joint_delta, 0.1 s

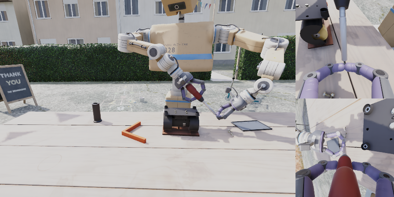R joints 83 4 -101 80 -34 6 -106, 391 121 149, -1 70 -71, 3 -71 -70, 23, tips 0 -20 130, 0 19 130. L joints 68 43 -93 71 -53 34 117, 391 206 56, -13 -70 -70, -99 9 9, 0, tips 0 7 128, 0 -7 129. Torso joints 511. Base. Camera 1163 62 366, -93 -24 -28, -25 97 -2

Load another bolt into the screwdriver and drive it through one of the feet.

R501500500500500500500485t500514492i500478486 L500500500500500500500501t500503500i500497500 B500500500
